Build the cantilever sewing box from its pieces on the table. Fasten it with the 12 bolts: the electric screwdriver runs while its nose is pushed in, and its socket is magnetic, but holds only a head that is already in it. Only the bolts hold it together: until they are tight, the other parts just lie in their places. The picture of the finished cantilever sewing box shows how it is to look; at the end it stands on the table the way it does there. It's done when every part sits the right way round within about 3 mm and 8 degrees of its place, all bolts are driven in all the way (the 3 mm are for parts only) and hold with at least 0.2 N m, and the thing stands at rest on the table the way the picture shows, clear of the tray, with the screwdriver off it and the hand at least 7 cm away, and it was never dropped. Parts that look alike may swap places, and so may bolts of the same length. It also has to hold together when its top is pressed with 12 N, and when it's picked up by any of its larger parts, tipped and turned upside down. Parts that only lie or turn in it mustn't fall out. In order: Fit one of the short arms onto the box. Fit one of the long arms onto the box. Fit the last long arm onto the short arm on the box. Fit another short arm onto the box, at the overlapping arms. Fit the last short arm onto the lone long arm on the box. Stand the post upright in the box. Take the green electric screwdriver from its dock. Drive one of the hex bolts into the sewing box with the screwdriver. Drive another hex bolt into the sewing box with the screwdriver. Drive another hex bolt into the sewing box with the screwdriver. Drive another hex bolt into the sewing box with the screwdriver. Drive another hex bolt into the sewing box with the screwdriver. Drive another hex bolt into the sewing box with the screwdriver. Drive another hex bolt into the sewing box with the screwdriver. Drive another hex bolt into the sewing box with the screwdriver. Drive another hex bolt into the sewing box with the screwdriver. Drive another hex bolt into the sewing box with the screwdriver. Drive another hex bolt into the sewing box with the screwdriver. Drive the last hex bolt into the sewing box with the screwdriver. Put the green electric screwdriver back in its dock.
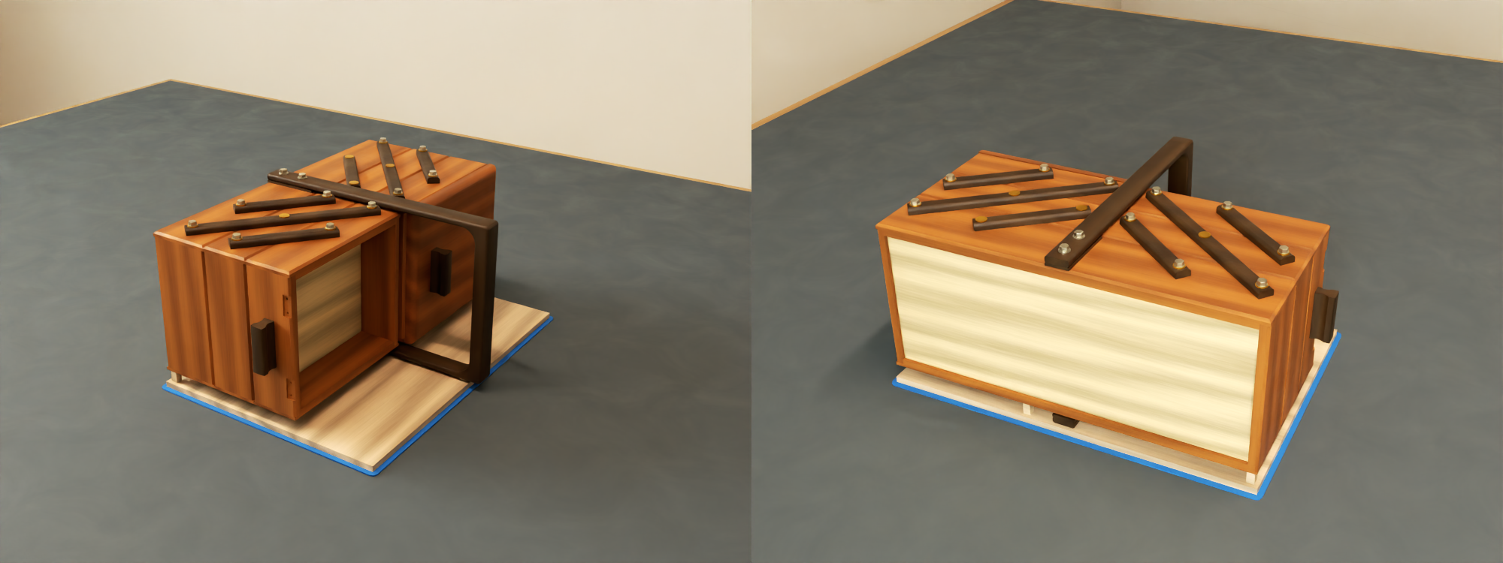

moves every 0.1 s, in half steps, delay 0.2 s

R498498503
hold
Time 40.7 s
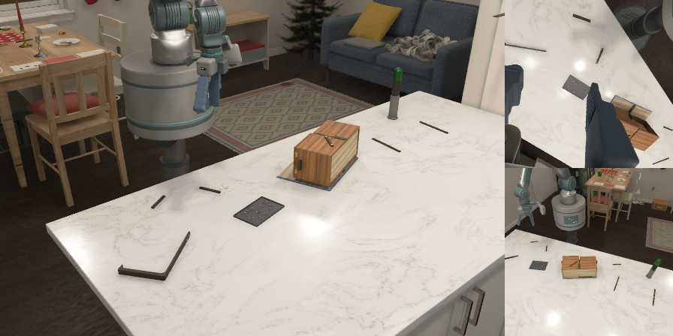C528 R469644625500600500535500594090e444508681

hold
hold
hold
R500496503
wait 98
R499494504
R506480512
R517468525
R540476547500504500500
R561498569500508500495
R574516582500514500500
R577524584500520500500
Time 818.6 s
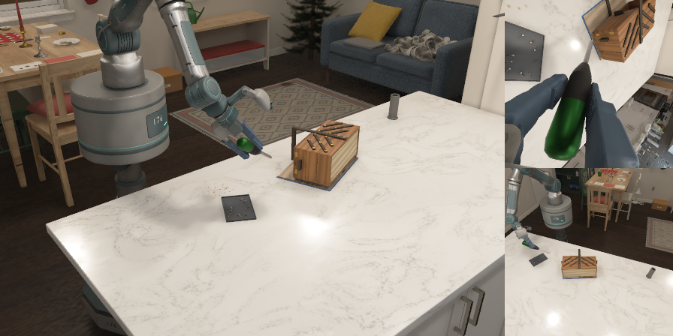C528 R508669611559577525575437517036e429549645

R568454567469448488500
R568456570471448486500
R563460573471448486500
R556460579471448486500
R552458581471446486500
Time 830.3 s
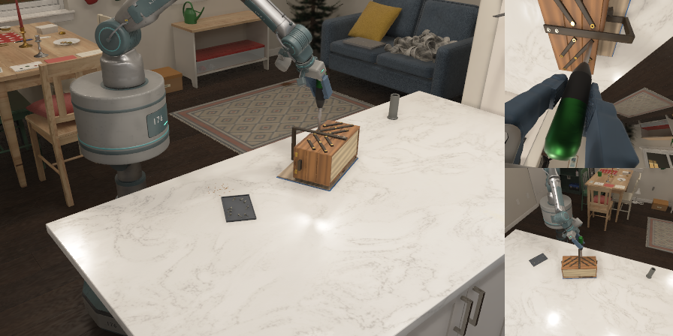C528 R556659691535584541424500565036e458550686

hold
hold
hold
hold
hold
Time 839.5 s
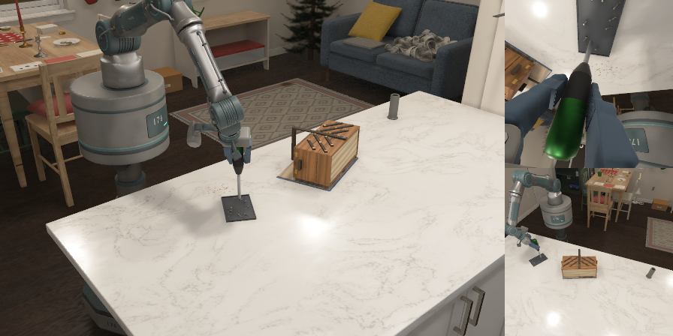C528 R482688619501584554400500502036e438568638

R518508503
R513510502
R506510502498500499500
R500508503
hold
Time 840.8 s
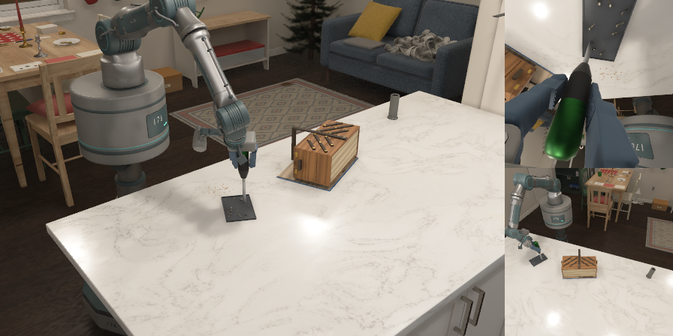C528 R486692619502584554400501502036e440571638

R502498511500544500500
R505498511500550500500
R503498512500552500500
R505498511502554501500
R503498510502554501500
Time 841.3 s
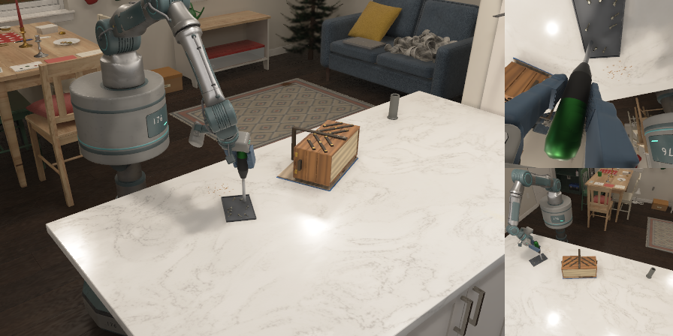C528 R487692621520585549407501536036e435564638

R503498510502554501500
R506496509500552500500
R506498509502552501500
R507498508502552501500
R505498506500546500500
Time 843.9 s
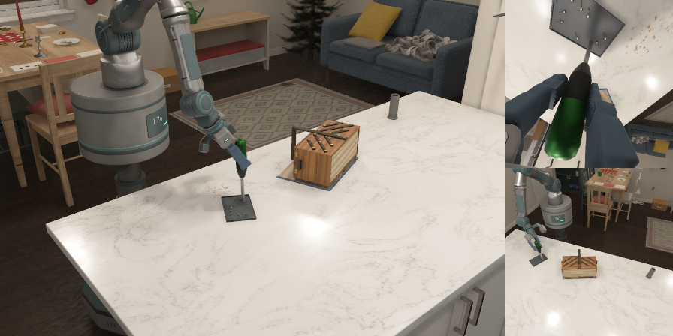C528 R490692624550584520462501592036e431552644

R500478483512526501500
R501488476518538503500
R500492470523546502500
R499492467525550503500
R494494464528552503500
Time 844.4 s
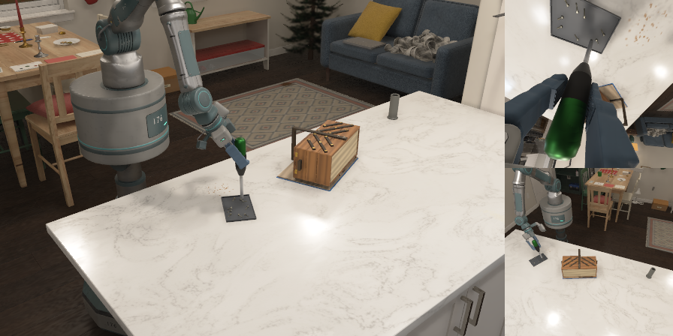C528 R490688620552583518483489598036e429551643

R490496463528552503500
R486500465529552501500
R482502464529552504500
R479504465530552502500
R476506465530552502500
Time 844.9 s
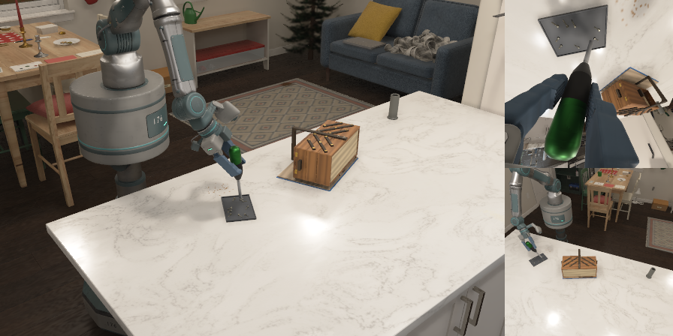C528 R489689610557581515528464589036e425554639

R472510467530552502500
R470512470532552504500
R467512474532550504500
R465514477532550504500
R463516480534550505500
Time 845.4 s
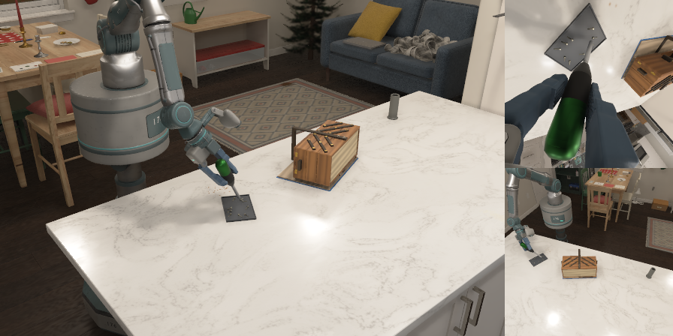C528 R482692601560579511563445554036e421557633

R460518483535550503500
R459518488535548503500
R456520492535548503500
R456520495536548504500
R458520499536548504500
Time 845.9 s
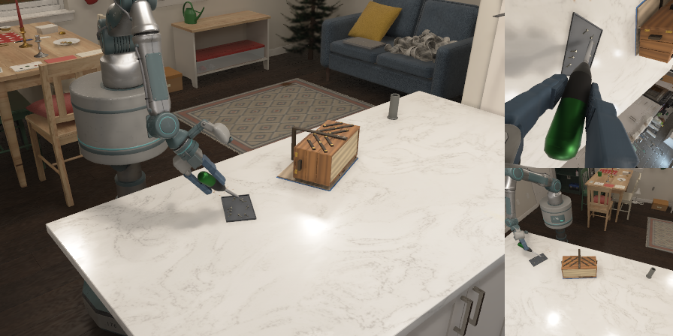C528 R473697596562578509578438504036e415561628

R460520503538548503500
R460522508538548503500
R460522510538546503500
R460522518538546506500
R463522523539546504500
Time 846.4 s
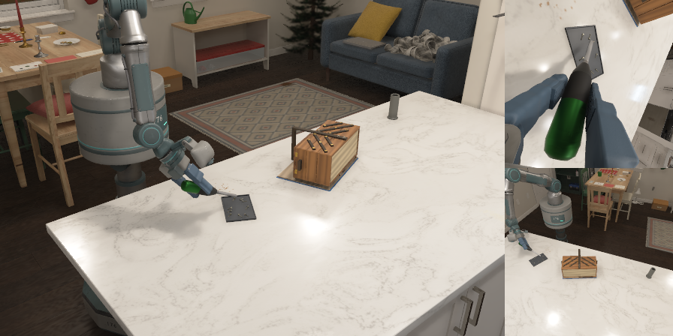C528 R463704596563577508570447452036e409566623

R464518526539546504500
R466516530541544505500
R469514532541544505500
R472514531538542506500
R476512529534536505500
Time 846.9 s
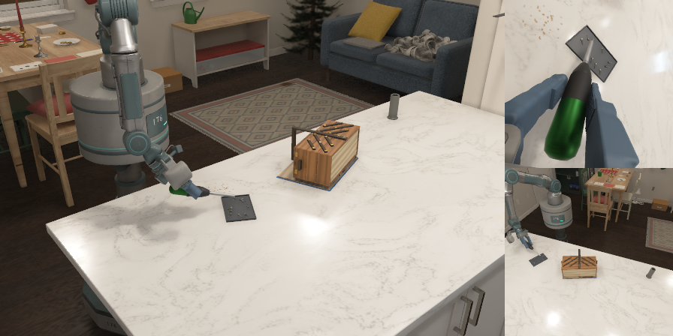C528 R454709601564577509544474414036e405569620

R478506526528530503500
R489510522522522501500
R502518514512512501500
R510518507506504502500
R506506505
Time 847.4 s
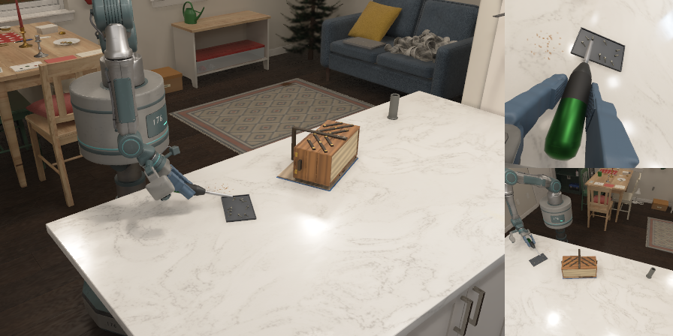C528 R450713607564576511518499402036e403572618

hold
hold
hold
hold
hold
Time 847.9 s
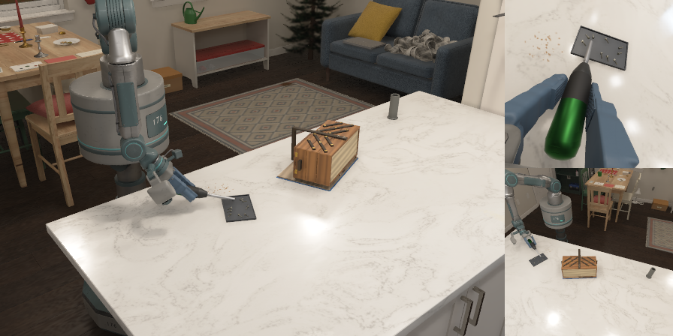C528 R451716607564576511518500402036e404573618

hold
hold
hold
hold
R499496502501502498500
hold
hold
R498496503
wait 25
R500486500496496499500
R504474498493492500500
R507470490487484498500
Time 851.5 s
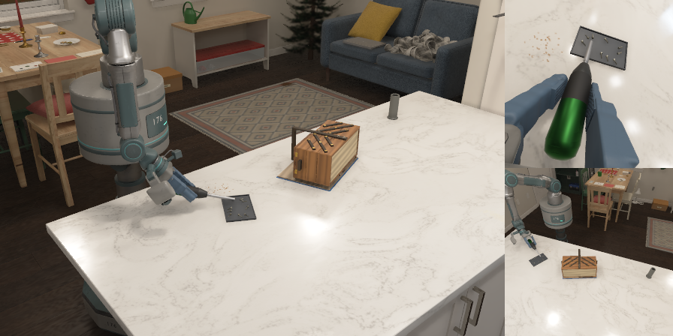C528 R451715607564576511518499402036e404573618

R510476483479474495500
R515482476470464493500
R520480473463458493500
R526476472460454493500
R529472474460454493500
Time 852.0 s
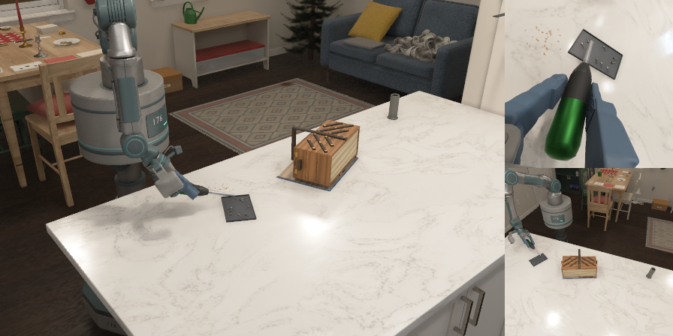C528 R454710602564576511541478411036e405570620

R531470478460454493500
R533468482460452493500
R535468486460450493500
R537466490462450492500
R539466494462450492500
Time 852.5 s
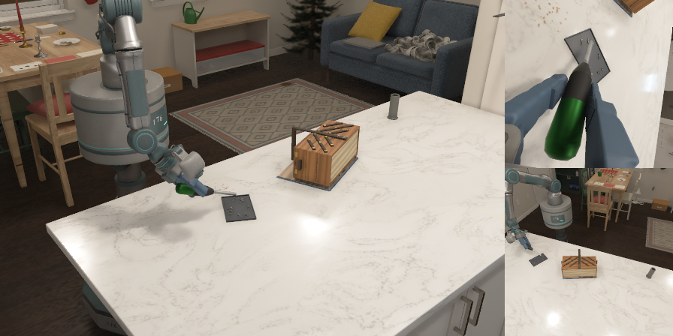C528 R463704596564576512570450449036e409567623

R540468500463450493500
R539468504463450493500
R538466508463450493500
R536466512463450493500
R537466514465448494500
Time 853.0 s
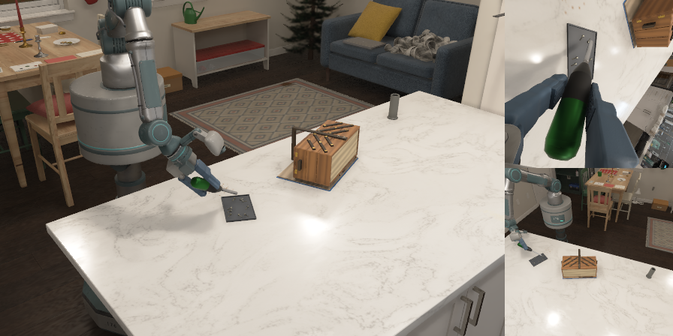C528 R473697596563576515577436502036e415563627

R535470520465448494500
R534470525466446492500
R532474531466446492500
R531474532468446494500
R526476536468446494500
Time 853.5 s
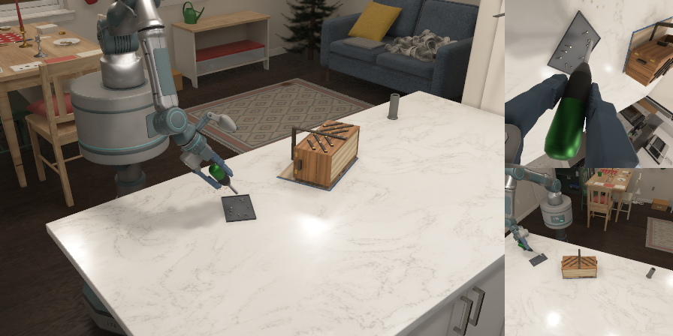C528 R482690601560578519559441555036e420559632

R523478539469446492500
R518480540470446493500
R515480541472444492500
R510482540472444492500
R506486542472444492500
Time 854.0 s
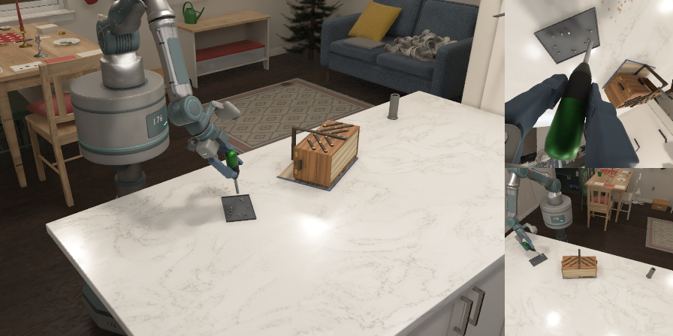C528 R488686610554580525521459589036e425554638

R502488541472444492500
R499490542473442490500
R495492541474444491500
R493494540475444489500
R491496536477448491500
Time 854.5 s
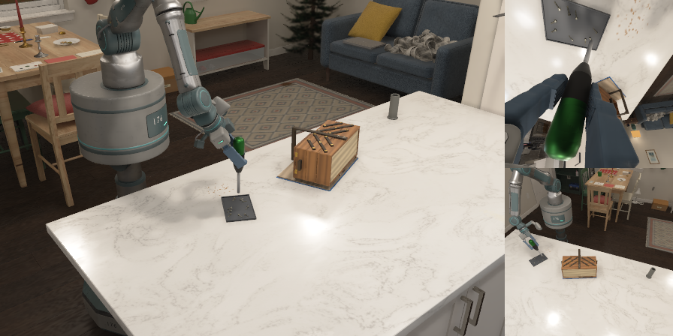C528 R489684620547583530471482594036e428551642

R489498529482454491500
R490504520486466495500
R492512514491478496500
R496512509494488498500
hold
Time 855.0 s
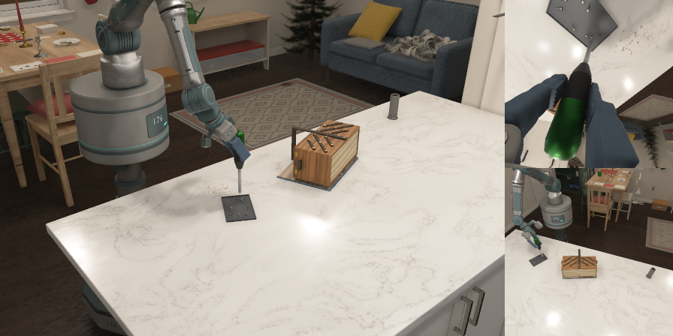C528 R487686626541585534439498579036e429550644

R498496503
R498496503498500499500
hold
hold
hold
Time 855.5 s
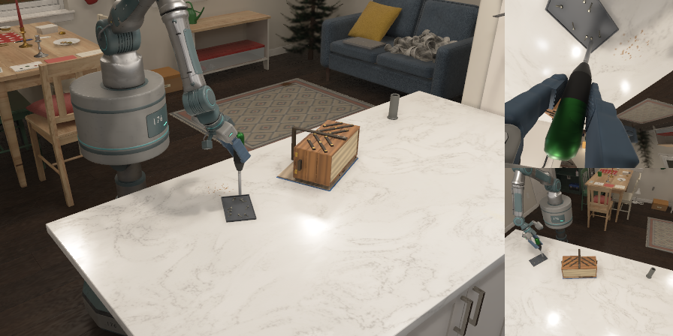C528 R486687627541585534437499578036e430551644

R499494502
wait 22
R499496502
R502502497
R507508490
R509512487
R507512488
R503512492
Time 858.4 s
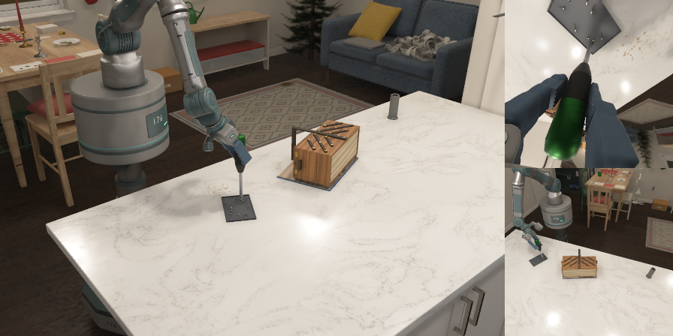C528 R488689625541585534437499578036e431553643

R500512500
hold
hold
hold
R499498502
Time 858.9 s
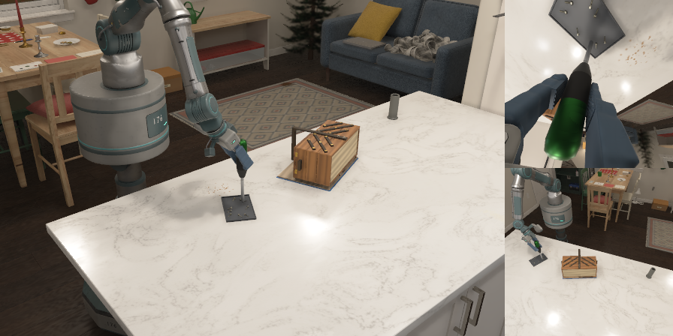C528 R489692624541585534437499578036e432556641

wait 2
R500498503500504500500
R503498502500514500500
R506498502498526499500
R508498503498532499500
R505498504500530500500
R502498504500518500500
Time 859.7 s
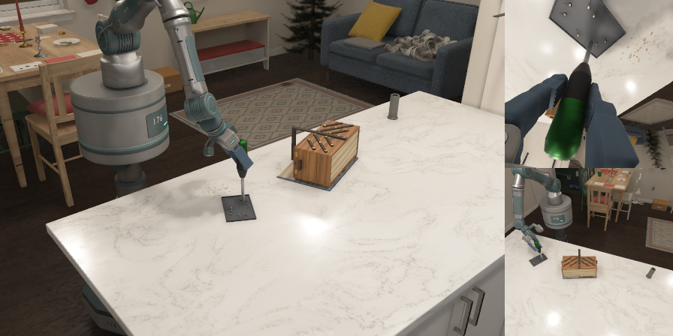C528 R490692623545585528447500585036e431554643

hold
hold
hold
hold
hold
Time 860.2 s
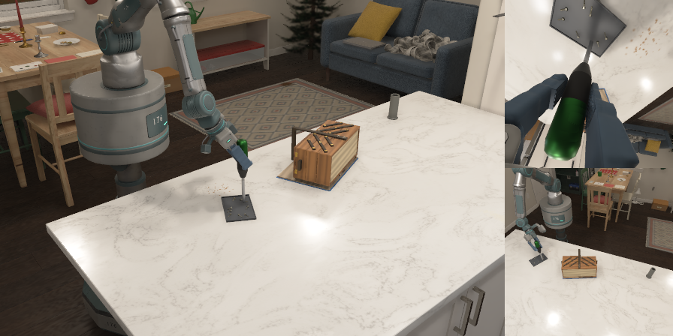C528 R490692624548585523457500590036e432553644

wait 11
R499492502502502501500
R498480499503508502500
R500472493508516503500
R501476486512526501500
R501486478518538503500
R502490470522546504500
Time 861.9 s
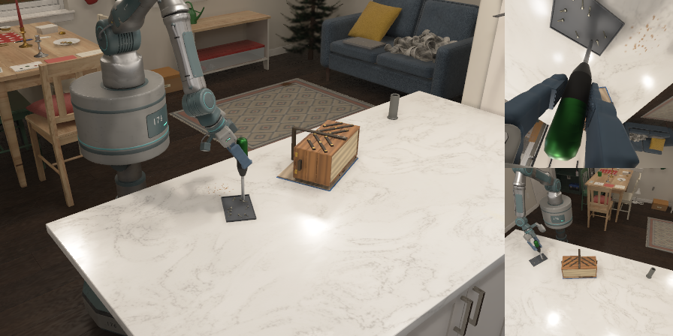C528 R490689623548585523464496593036e430551644

R502492464525550503500
R496494462525552503500
R490498463526554505500
R487500463529554504500
R483504463529554504500
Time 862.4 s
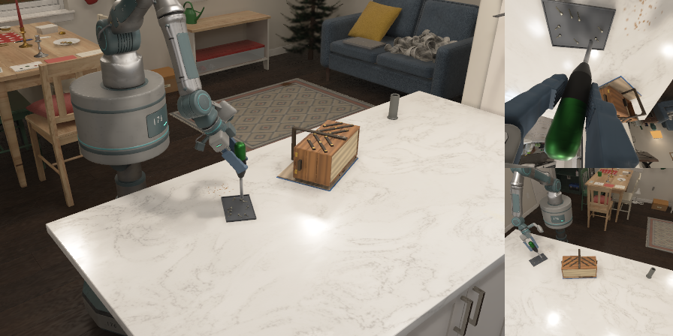C528 R491688614554582519505475597036e427553641

R478506462529554504500
R476506465529554504500
R472508467529552504500
R471510469529552504500
R467514471532552504500
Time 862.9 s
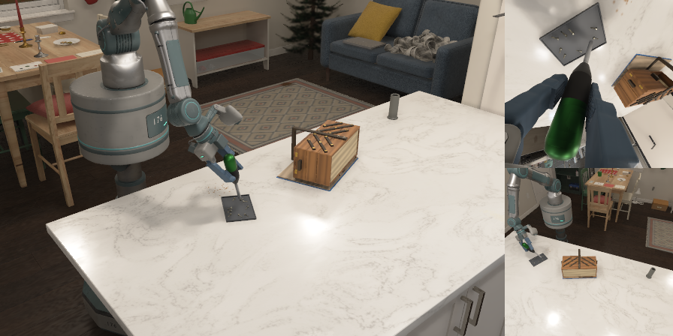C528 R486690604558580515548452573036e423556635

R463516476534552505500
R460518480534550505500
R459518485534550505500
R458520489534550505500
R460518490535550503500
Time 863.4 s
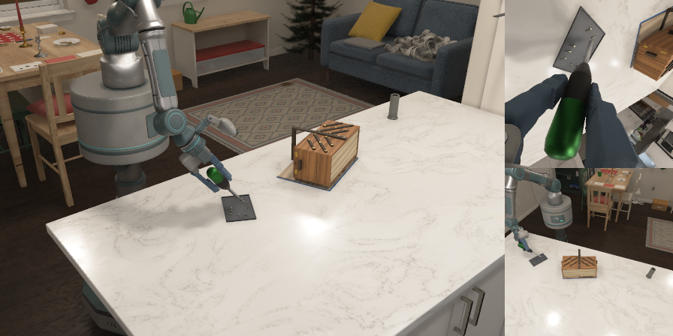C528 R478695597561579511574439528036e418561629

R459520495535550503500
R460520498536548504500
R458522504536548504500
R458520506536548504500
R458522514538548506500
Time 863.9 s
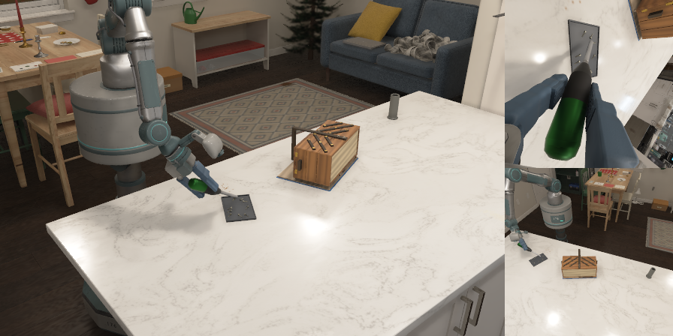C528 R468701595562578509577441475036e412565625

R460520518538546506500
R462520522539546504500
R462518524539546504500
R464516528541546505500
R468512531540544507500
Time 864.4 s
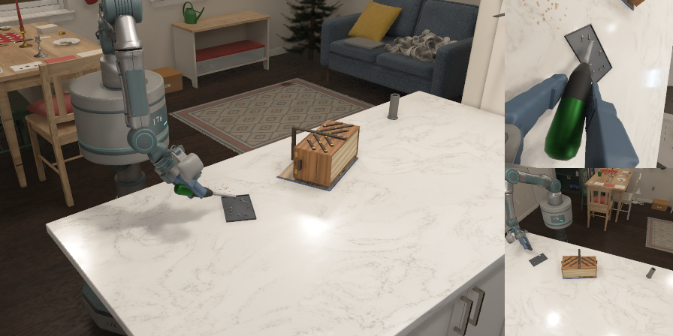C528 R458708598563577509558461428036e407568621

R469512532538542506500
R473508530534538505500
R479506529530534502500
R489508522522524504500
R503518517513512502500
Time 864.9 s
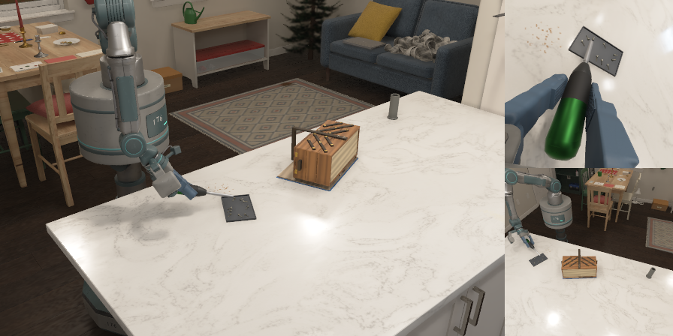C528 R451712604564576511527491404036e403570619

R510520510506504502500
R508510506503502500500
R500498503
hold
hold
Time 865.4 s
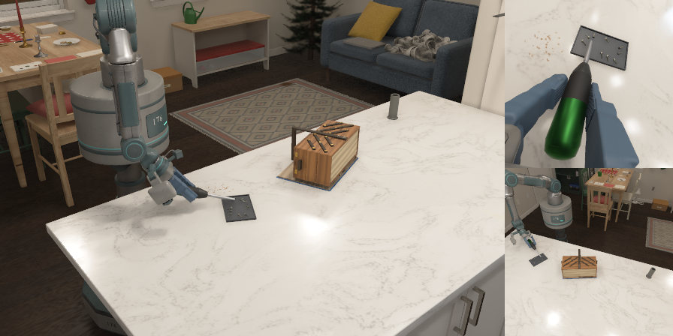C528 R451716607564576512518500402036e404573618

hold
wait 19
R505498504
R515504503
R524510505
R525510503
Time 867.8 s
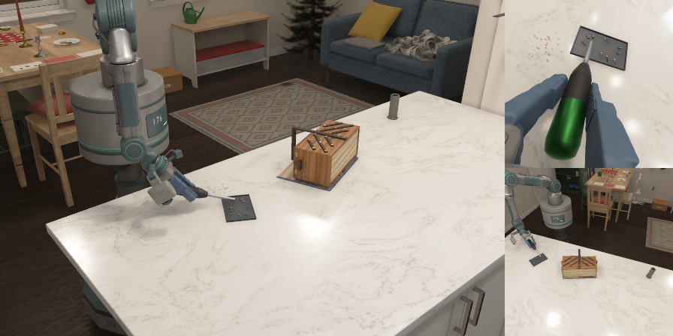C528 R452716607564576512518500402036e405574618

R522506504
R521500505
R520498507
R518498506
R512498504
